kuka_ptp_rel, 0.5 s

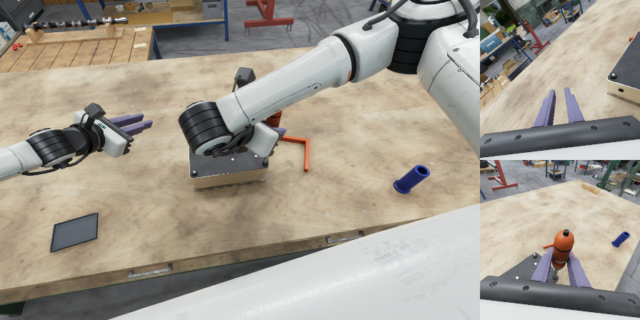R joints 93 17 -111 110 -120 115 148, 470 -201 981, 43 -65 -62, -84 -55 0, 32. L joints 75 42 -103 84 -146 11 -151, 669 127 908, 70 -50 -51, -70 -64 -32, 22. Torso joints 409. Base. Head -16 55. Camera 140 -20 1367, 56 -16 -82, -28 -96 0

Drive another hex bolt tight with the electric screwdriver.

R: GRIP(0.0)
